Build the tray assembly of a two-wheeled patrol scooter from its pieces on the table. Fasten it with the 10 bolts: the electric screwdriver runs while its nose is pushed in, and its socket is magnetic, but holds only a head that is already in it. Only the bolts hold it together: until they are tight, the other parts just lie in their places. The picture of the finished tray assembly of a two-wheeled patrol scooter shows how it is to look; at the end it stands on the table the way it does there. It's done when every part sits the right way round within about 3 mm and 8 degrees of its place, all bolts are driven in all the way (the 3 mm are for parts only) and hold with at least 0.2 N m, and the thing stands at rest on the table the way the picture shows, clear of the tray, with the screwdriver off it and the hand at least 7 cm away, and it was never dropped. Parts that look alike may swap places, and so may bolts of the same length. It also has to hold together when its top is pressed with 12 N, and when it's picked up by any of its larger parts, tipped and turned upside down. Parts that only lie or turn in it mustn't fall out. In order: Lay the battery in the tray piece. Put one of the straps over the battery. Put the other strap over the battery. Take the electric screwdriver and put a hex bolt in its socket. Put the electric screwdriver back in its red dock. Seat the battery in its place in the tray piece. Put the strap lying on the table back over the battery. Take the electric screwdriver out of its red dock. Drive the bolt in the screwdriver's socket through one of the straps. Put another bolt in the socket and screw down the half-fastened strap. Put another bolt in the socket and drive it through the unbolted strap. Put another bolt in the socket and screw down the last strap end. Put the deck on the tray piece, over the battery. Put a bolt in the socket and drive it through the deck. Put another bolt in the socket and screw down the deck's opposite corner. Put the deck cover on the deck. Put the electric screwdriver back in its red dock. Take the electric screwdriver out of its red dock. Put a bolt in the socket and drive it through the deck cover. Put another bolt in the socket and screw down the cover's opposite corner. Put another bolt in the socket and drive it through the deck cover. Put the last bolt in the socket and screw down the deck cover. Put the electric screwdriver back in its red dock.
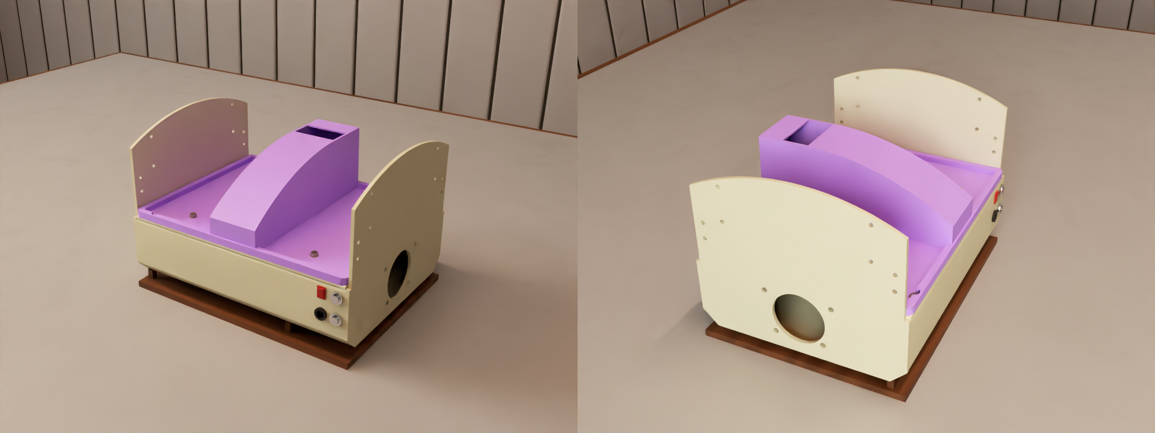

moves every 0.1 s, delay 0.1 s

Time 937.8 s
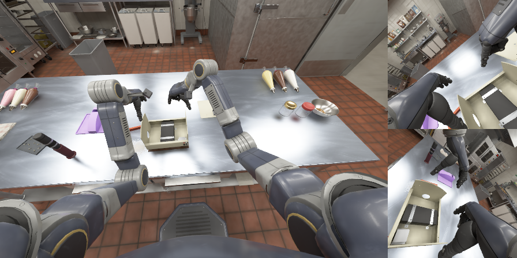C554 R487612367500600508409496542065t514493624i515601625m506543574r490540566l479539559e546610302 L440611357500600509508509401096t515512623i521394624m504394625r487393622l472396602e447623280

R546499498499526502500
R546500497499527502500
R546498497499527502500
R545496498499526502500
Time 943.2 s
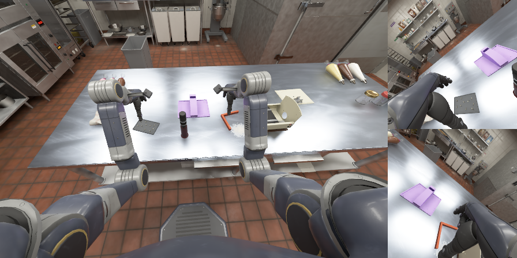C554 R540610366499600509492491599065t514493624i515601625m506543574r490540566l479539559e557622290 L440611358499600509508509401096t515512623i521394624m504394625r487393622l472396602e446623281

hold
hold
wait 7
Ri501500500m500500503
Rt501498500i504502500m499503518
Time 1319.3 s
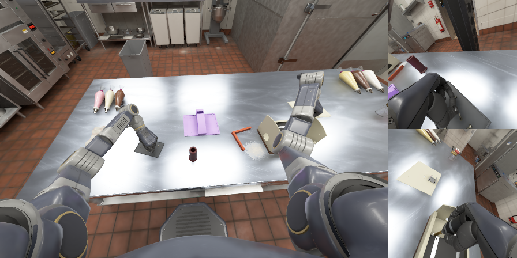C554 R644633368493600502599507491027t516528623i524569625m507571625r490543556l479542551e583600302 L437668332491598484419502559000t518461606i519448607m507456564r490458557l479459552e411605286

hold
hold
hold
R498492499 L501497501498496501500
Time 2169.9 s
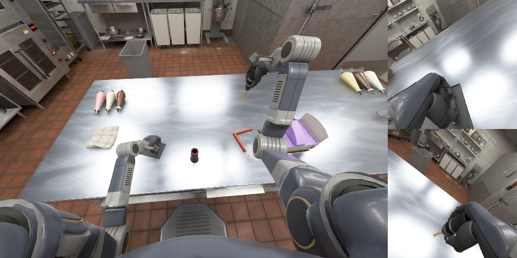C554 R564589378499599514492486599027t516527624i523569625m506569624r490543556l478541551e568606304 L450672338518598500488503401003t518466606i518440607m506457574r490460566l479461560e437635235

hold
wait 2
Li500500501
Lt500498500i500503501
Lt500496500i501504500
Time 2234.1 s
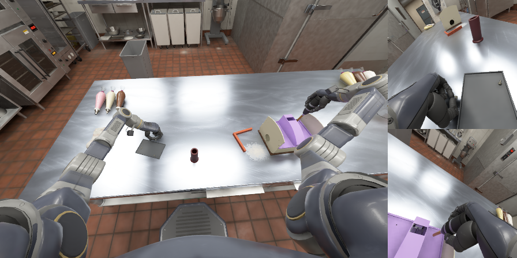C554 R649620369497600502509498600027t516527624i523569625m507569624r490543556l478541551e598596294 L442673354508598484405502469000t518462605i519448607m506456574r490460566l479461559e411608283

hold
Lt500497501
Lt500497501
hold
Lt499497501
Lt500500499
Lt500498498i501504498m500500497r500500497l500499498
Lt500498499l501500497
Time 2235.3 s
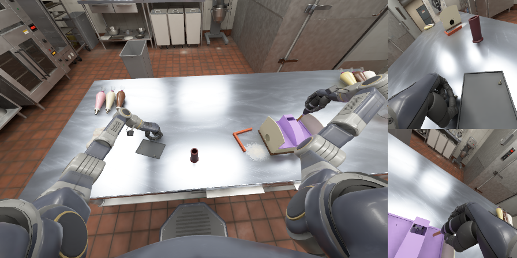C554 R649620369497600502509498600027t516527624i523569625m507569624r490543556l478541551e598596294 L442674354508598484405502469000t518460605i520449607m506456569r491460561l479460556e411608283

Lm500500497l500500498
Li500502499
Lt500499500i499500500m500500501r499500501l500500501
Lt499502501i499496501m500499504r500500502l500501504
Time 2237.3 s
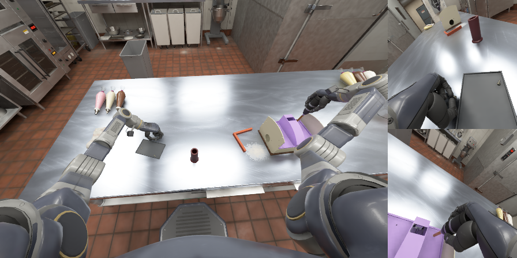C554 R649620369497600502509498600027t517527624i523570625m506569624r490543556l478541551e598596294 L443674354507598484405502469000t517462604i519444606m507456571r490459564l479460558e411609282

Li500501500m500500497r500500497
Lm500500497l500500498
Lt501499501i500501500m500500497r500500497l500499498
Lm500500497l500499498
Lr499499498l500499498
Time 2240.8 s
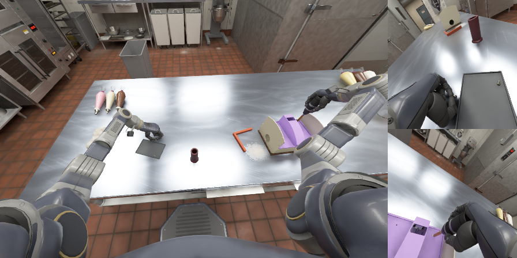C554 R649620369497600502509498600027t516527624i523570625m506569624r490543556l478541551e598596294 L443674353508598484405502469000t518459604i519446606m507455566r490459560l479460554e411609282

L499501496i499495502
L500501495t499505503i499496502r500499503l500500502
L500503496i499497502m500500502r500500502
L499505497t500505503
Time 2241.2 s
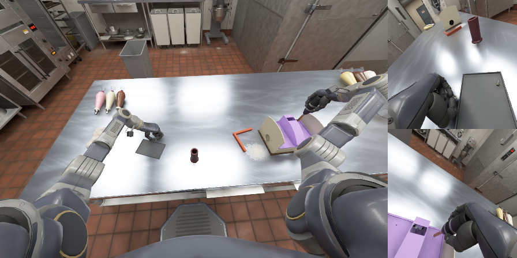C554 R649620369497600502509498600027t516527624i523570625m506569624r490543556l478541551e598596293 L443673353508598484405502469000t517462605i518442607m506456573r490459565l479461559e410609281

hold
L499506497t501505503
Lt501505503
hold
Lt501506504i499498502
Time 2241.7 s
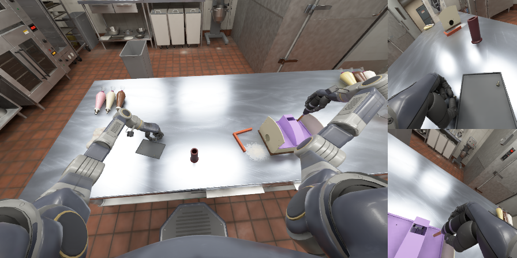C554 R649620369497600502509498600027t516527624i523570625m506569624r490543556l478541551e598596294 L443673353507598484405502469000t517463605i518442608m506457574r490460566l479461559e410609282

hold
Lt501504504i500500502
Lt500498502i500504501
Lt500497501i500505500
Rm500485494
Lt500497501i500504500
Li500503500
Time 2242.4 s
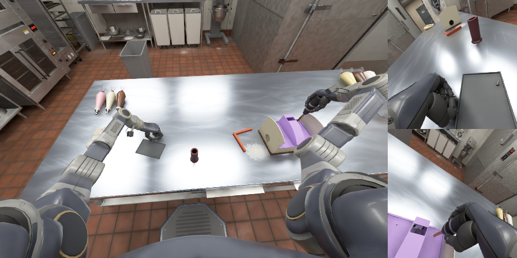C554 R649620369497600502509498600027t516527624i523570625m506569624r490543556l478541551e598596294 L443673353507598484405502469000t517460605i519446607m506457574r490460566l479461559e410609282

hold
Lt500497501
Lt500501500i500501500
L500506497t501499499i501503499m500500499r500500499l500500499
Lt501498499i501504498m500500497r500500497l500500497
Ll501500497
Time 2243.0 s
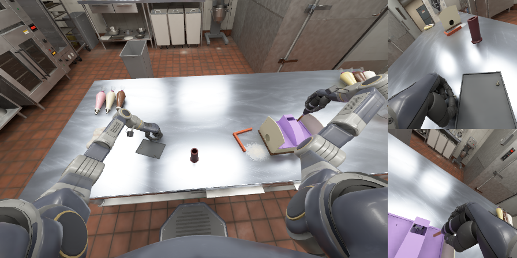C554 R649620369497600502509498600027t516527624i523570625m506569624r490543556l478541551e598596294 L443674353508598484405502469000t518460605i520448607m506457574r490460566l479461559e410609282

Lm500500497r500500497
Lm500500497r500500497l501499498
Lm500500497l500500498
Lm500500497r500500497l500500498
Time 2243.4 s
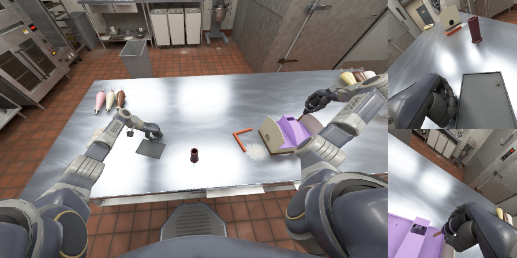C554 R649620369497600502509498600027t516527624i523570625m506569624r490543556l478541551e598596294 L443674353508598484405502469000t518460605i520448607m506457569r490460562l479460555e410609282

Lm500500497l500500498
Lm500500497r500499498
Lm500499498r500499498l500499499
Lm500499498
Lr500499499l500499499
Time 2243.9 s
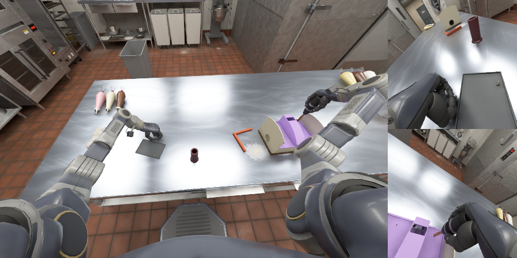C554 R649620369497600502509498600027t516527624i523570625m506569624r490543556l478541551e598596294 L443674353508598484405502469000t518460605i520448607m506456565r490459558l479460553e410609282

L499502496
L498498496r499499499e496498500
L499493497
L499489498
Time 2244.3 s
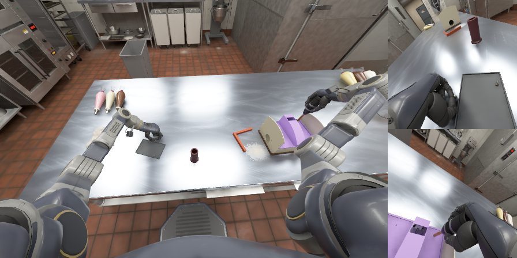C554 R649619369497600502509499600027t516527624i523570625m506569624r490543556l478541551e598596293 L443672352507598483405502469000t517460605i520448607m506456564r490458557l479459552e409609281

L499491498
hold
hold
hold
hold
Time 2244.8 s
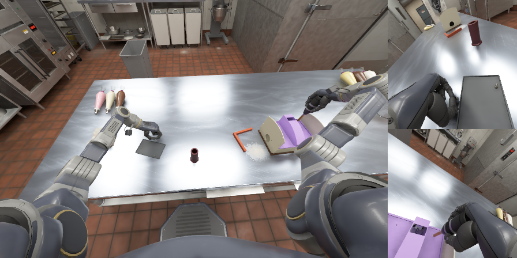C554 R649619369497600502509498600027t516527624i523570625m506569624r490543556l478541551e598596293 L443670352507598483405502469000t518460606i520449607m506456564r489458557l479459552e408608280

hold
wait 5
L501497496
L503495493
L503498492
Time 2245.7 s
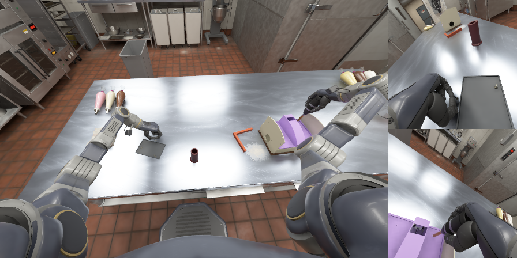C554 R649619369497600502509498600027t516527624i523570625m506569624r490543556l478541551e598596293 L443669351507598483405502469000t518460606i520449607m506456564r489458557l479459552e408609279

L502502492
L501504495
L499505498
L498503501
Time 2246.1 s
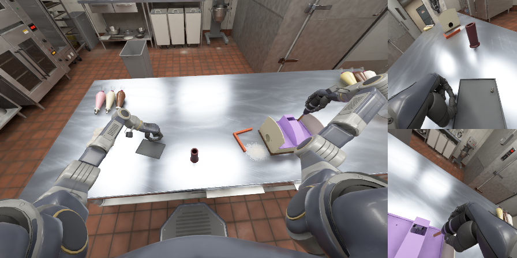C554 R649619369497600502509498600027t516527624i523570625m506569624r490543556l478541551e598596294 L444670349507598483405502469000t518460606i520449607m506456564r489458557l479459552e408611278

L498501504
L498500507
L497499508
L496499508
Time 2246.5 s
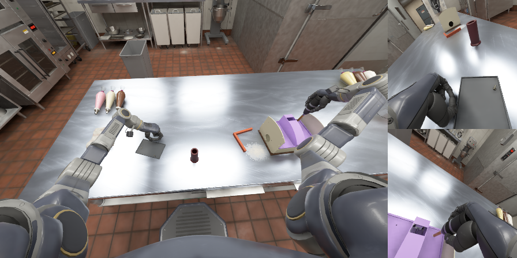C554 R649619369497600502509498600027t516527624i523570625m506569624r490543556l478541551e598596293 L443671352508598483405502469000t518460606i520449607m506456564r489458557l479459552e409609281

L497500507
L497499506
L497499505
L498499502
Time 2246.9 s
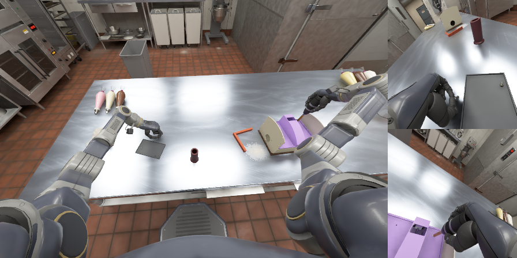C554 R649619369497600502509498600027t516527624i523570625m506569624r490543556l478541551e598596293 L442671355508598483405502469000t518460606i520449607m506456564r489458557l479459552e411606285

L499499500
hold
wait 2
Ri499487497
hold
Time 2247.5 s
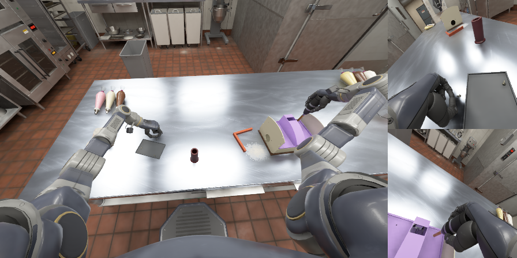C554 R649619369497600502509498600027t516527624i523570625m506569624r490543556l478541551e598596293 L442671356507598483405502469000t518460606i520449607m506456564r489458557l479459552e411606285

hold
hold
L499497499
Ri498486496 L496486502t500500499i500500499m500500503r500500502l500500502
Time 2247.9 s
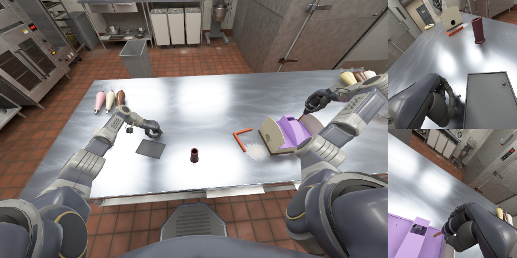C554 R649619369497600502509498600027t515527624i523570625m506569624r490543556l478541551e598596293 L442671356507598483405502469000t518460606i520449607m506456564r489458557l479459552e411606285

Rt503529489 L494479504t500504500i499495500m500501507r500501504l501501505
L496485503t500506501i499492501m500501509r500501507l500501504
Li499493501
Lm500500502r500501504l500500502
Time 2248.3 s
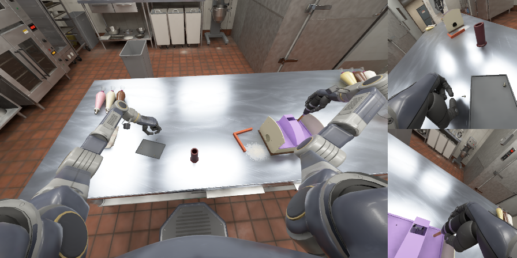C554 R649619369497600502509498600027t516527624i523569625m506569624r490543556l478541551e598596293 L441665358507598483405502469001t517465606i519441608m506457573r490459564l478460556e410604286

L500500498m500500501r500500502
Ll500500502
hold
hold
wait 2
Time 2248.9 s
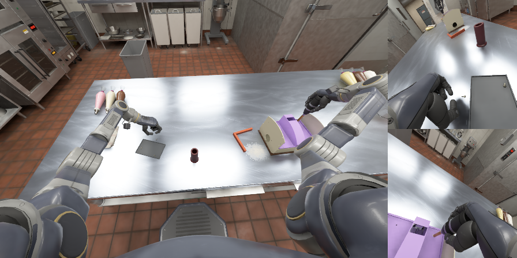C554 R649619369497600502509498600027t516527624i523569625m506569624r490543556l478541551e598596293 L441665358507598483405502469003t517466606i518440608m506457574r490459566l479461560e410604286

Ll501501501
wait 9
L500501497500502500500
L502504494500506500500
L504508491501510500500
L505512488500512500500
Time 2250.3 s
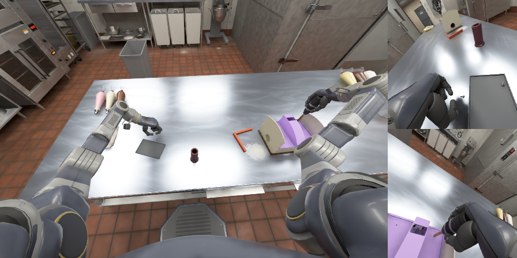C554 R649619369497600502509498600027t516527624i523569625m506569624r490543556l478541551e598596293 L442667356506598483403502475003t517466606i518440608m506457574r490459566l479461560e411604287

L504513489500510500500
L502511494500505500500
L500509497500502500500t500502500i499498500
L499506498
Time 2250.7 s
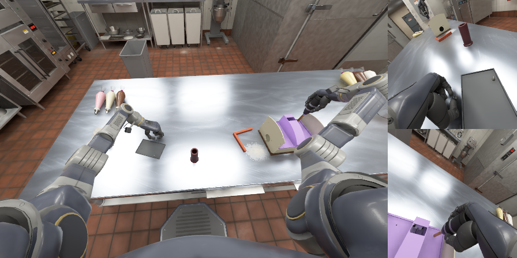C554 R649619369497600502509498600027t516527624i523569625m506569624r490543556l478541551e598596293 L443672353504598482401502487003t517466606i518440608m506457574r490459566l479461560e414605289

L499503499
Li500499500
Rt504529489 Lt500502501
hold
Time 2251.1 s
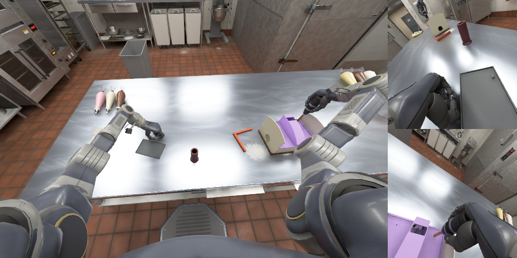C554 R649619369497600502509498600027t516527624i523569625m506569624r490543556l478541551e598596294 L443673354504598483401502487004t518467605i518439607m506457574r490459566l479461560e415605289

Rt503529489 L499502498
Lt499502502
L499502498
hold
L499504498t499503503i499498501
hold
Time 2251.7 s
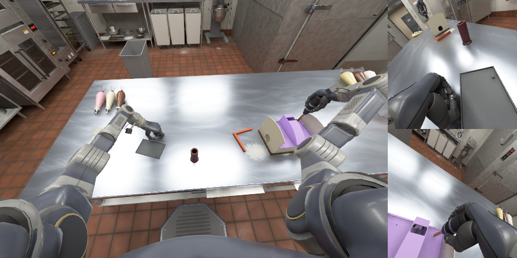C554 R649619369497600502509498600027t517527624i523570625m506569624r490543556l478541551e598596294 L443673354504598483401502487005t518467605i518438607m506457574r490459566l479461560e415605289

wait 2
Rt502529489
Lt498504503
hold
Lt499502503i500501501
Lt499497501i500505500
Li501505500
L499505498t500496500i501505500
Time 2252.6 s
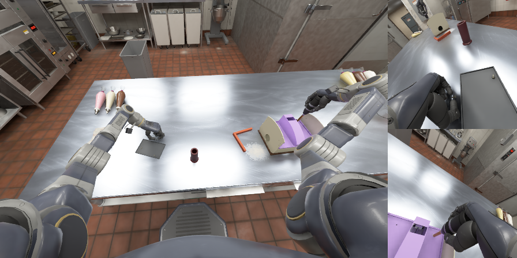C554 R649619369497600502509498600027t517527624i523570625m506569624r490543556l478541551e598596294 L443673354504598483401502487003t518467606i518440608m506457574r490459566l479461560e414604290

Li500505500
Rt501529489 Lt499498501i500505500
Lt499503501i500504500
Lt499502500i500501500
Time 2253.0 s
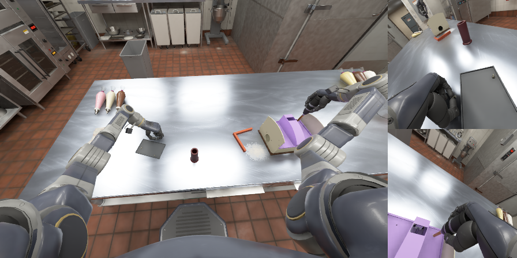C554 R649619369497600502509498600027t516527624i523569625m506569624r490543556l478541551e598596294 L443673354504598483401502487000t518464605i519446607m506457574r490459566l479461560e415604290

Lt499499500i500502499m500500499r500500499l500500499
Rt503529489 Lt500497500m500500497r500500497l501500497
Li500502499
Li500502500m500500497r500500497l501500497
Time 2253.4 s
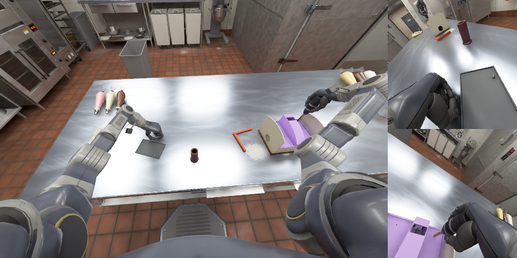C554 R649619369497600502509498600027t516527624i523569625m506569624r490543556l478541551e598596294 L443673354504598483401502487000t518463604i519448606m506457572r490459564l479461558e415604289

Lm500500497r500500497l500500497
Lt499498500m500500497
Lm500500497r500500497l500499498
Li500502500m500500497r500499497
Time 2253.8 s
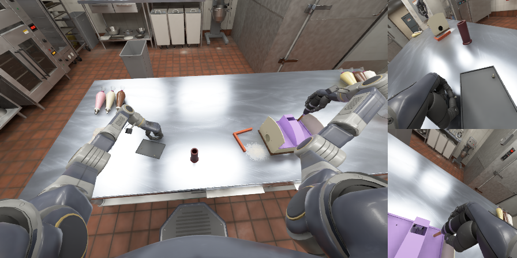C554 R649619369497600502509498600027t516527624i523569625m506569624r490543556l478541551e598596294 L443673354504598483401502487000t518462604i519449606m507457568r490460561l479461554e415604289

Lt500498500l500499499
Lm500499498l500499499
Lr500499499l500499499
Lm500499499
Lr500499499
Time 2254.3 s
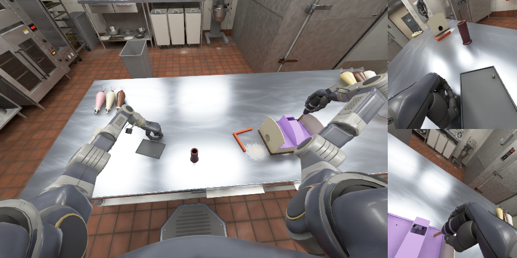C554 R649619369497600502509498600027t516527624i523569625m506569624r490543556l478541551e598596294 L443673354504598483401502487000t518463605i519449607m507455565r490458558l478459552e415604289

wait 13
Rt504529489
L499500497
Rt503529489 L499496497e497497500
L499492497t500496500i501503499
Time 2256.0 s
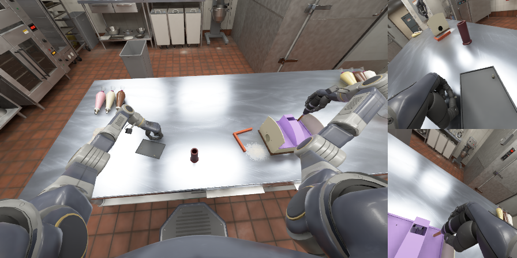C554 R649620369497600502509498600027t517527624i523570625m506569624r490543556l478541551e598596293 L443673353504598482401502487000t518462605i519449607m507455565r490458558l478459552e414604289

L499488498t500496499
L499492498
hold
hold
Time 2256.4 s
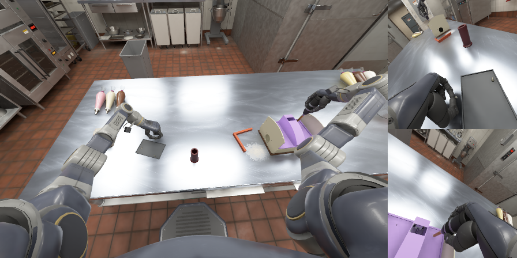C554 R649620369497600502509498600027t517527624i523570625m506569624r490543556l478541551e598596293 L443670353504598482401502487000t518462606i520449608m507455565r490458558l478459552e412604288

hold
hold
hold
Rt502529489
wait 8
Lt501496498
Rt501529489
hold
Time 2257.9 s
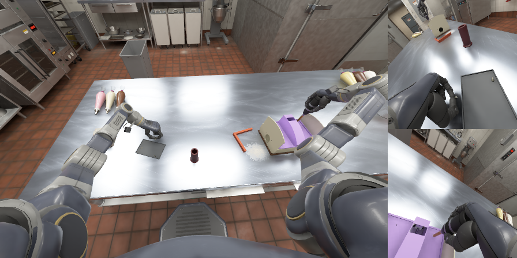C554 R649620369497600502509498600027t516527624i523570625m506569624r490543556l478541551e598596293 L443670353504598482401502487000t518462606i520449608m507455565r490458558l478459552e413604288

hold
hold
Rt503529489
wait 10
Li500504498
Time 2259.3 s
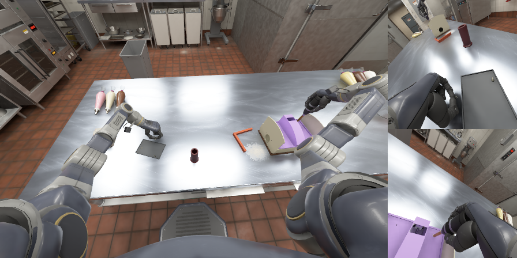C554 R649620369497600502509498600027t515527624i523569625m506569624r490543556l478541551e598596293 L443670353504598482401502487000t518462606i520449608m507455565r490458558l478459552e413604288

hold
hold
hold
hold
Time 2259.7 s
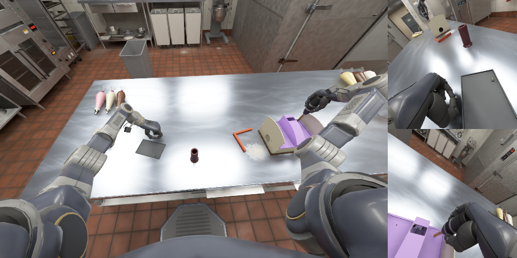C554 R649620369497600502509498600027t515527624i523569625m506569624r490543556l478541551e598596293 L443670353504598482401502487000t518462606i519449608m507455565r490458558l478459552e413604288

hold
R496490498 L501495500496496499500
R492479498 L504490503491489498500
R488467499 L506485505485482496500
R485457499t504529489 L507480506480476494500
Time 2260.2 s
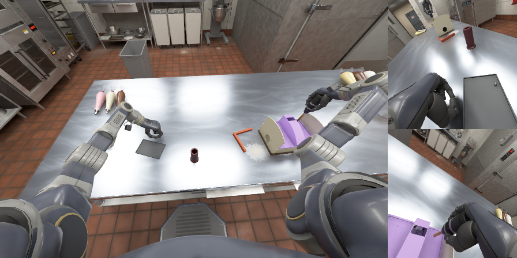C554 R647614369497600502509498600027t516527624i523569625m506569624r490543556l478541551e598595295 L445667354509596473403502476000t518462606i519449608m507455565r490458558l478459552e414602291

R479455499 L508478507478474491500
R472460499500501500500t503529489 L508479506479473489500
R464470500 L509479505480473487500
R457477502 L510480504482473484500
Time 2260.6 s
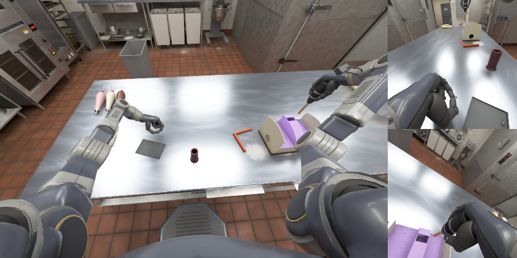C554 R637597369498600502510498599027t517527624i523570625m506569624r490543556l478541551e595593298 L450657357537580453421501439000t518462606i519449608m507455565r490458558l478459552e416601292

R453487503500500500500 L513482502484473482500e491520479
R451495503500501500500 L516484500485474480500
R450498503 L520485501487474478500
R450499504 L523485503489474477500
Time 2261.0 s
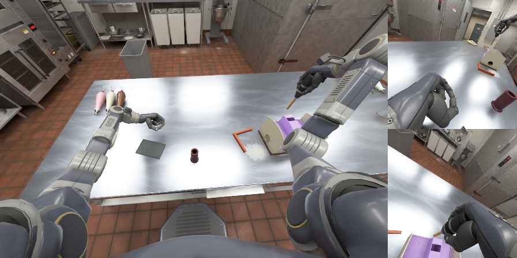C554 R616593371498600503511498599027t517527624i523570625m506569624r490543556l478541551e586599301 L458649359575552460452501412000t518462606i519449608m507455565r490458558l478459552e414613279

R450499504 L526485504492474476500
R450500504500501500500 L528487505494474475500e524535461
R452500504t502529489 L530488504497474474500
R453500504 L533487503500474474500
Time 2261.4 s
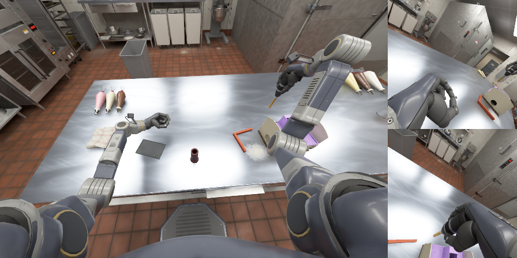C554 R594593373498600503512498599027t517527624i523569625m506569624r490543556l478541551e576604303 L471641363599515491491501400000t518462606i519449608m507455565r490458557l478459552e425628262

R454499504501500500500 L531486502502476477500
R454498504501501500500 L527487501503479480500
R453497503 L518489500502486487500
R451498502 L507490498501494494500
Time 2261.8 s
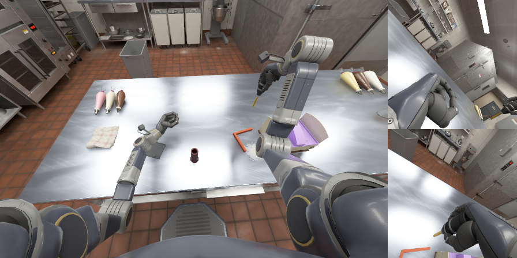C554 R573593375498600504513497599027t516527624i523569625m506569624r490543556l478541551e567606304 L483634366595482524525500403000t518462606i519449608m507455565r490458558l478459552e438635251

R451499500500501500500 L501492498
R451499498
R452498498
R452496499
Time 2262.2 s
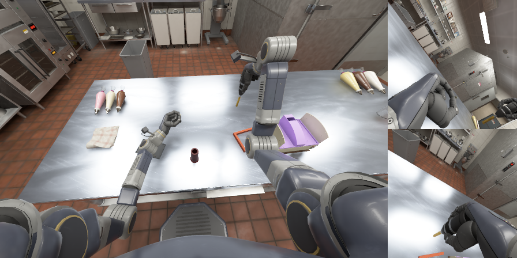C554 R552593375498600504514497599027t516527624i523569625m506569624r490543556l478541551e557606305 L484631366594479527528500404000t518462606i519449608m507455565r490458557l478459552e439635250

R451496499501501500500 L500499499
R449496498
R449498497
R451499497500501500500
